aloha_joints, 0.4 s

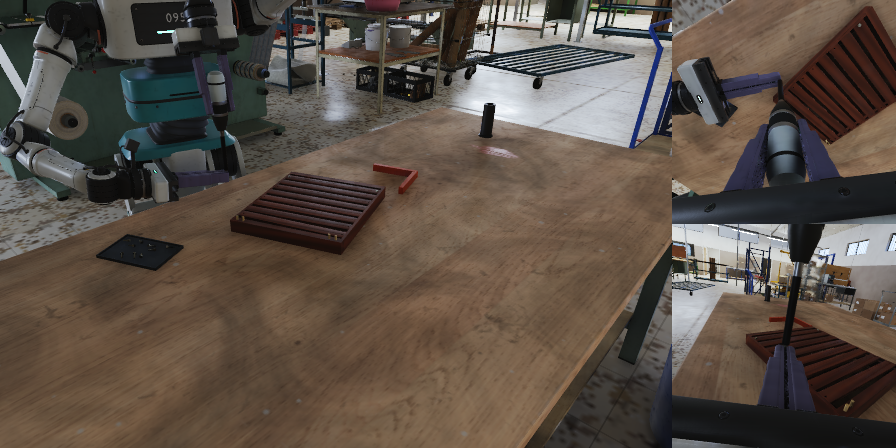R joints 23 32 -38 85 -56 62 -90, 440 -10 98, 0 99 -11, 100 0 0, 2. L joints 114 14 -96 104 -87 85 -91, 447 -1 262, 33 1 -94, 0 100 1, 37. Torso joints 339. Base. Camera 1524 -322 559, -77 44 -47, 49 87 0
[1.991, 0.238, -1.675, 1.807, -1.515, 1.476, -1.581, 0.29, 0.408, 0.562, -0.663, 1.478, -0.985, 1.077, -1.579, 0.01, 0.339, 0.000, 0.000, 0.000]

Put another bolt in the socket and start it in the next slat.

[1.977, 0.243, -1.688, 1.829, -1.540, 1.459, -1.561, 0.00, 0.408, 0.561, -0.662, 1.480, -0.980, 1.078, -1.581, 0.00, 0.339, 0.000, 0.000, 0.000]
